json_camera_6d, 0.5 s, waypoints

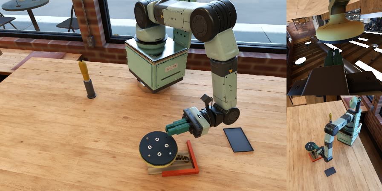R 91 116 627, -94 25 -24, 35 64 -68, 6. Camera 667, -4 -74 -67
{"arm": {"position": [0.091, 0.116, 0.627], "rotation": [0.016, 0.727, 0.687, 0.351, 0.639, -0.684], "gripper": 0.006}}

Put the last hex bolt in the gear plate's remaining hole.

{"arm": {"position": [0.089, 0.124, 0.633], "rotation": [0.000, 0.731, 0.682, 0.332, 0.644, -0.690], "gripper": 0.006}}
